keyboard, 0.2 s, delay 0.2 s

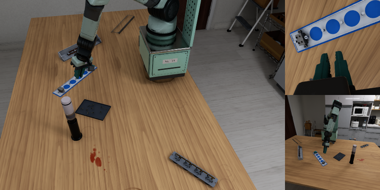R -320 778 945, -35 94 5, 66 20 72, 13. Camera 859, 1 70 72, 100 -2 0

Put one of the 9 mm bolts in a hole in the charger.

> d2 f2 s18 i2 q8 j2
